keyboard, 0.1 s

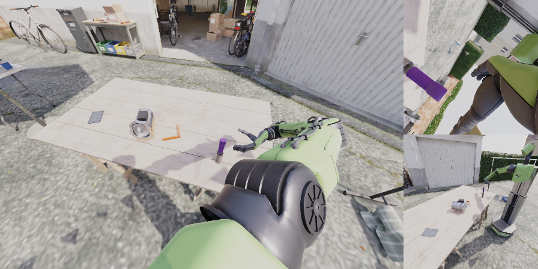R 186 544 427, -94 5 35, -34 10 -94, 96, tips 15 -13 123, 21 106 124, 4 107 125, -12 107 122. Base. Head -48 50. Camera 807, 0 77 64, 100 0 0

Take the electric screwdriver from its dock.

> f11
